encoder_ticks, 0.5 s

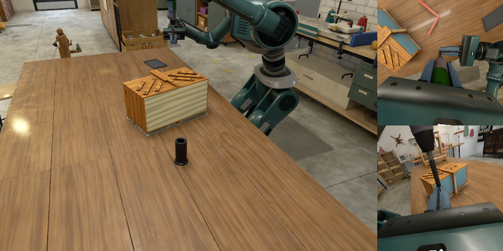R joints 24 37 -20 111 -69 61 -54, 431 -70 1000, 10 99 -13, 100 -10 0, 5. L joints 117 1 -87 71 -66 101 53, 433 -60 1126, 0 0 -100, -34 -94 0, 31. Torso joints 352. Base. Camera 505 1301 1373, -9 -84 -53, -99 11 0
2326,2468,1816,3315,1260,2745,1433,5,3374,2059,1054,2851,1300,3200,2648,31,352,0,0,2048

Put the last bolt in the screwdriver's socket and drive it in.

2313,2464,1818,3310,1263,2743,1416,11,3405,2048,1071,2793,1315,3245,2617,1,352,0,0,2048
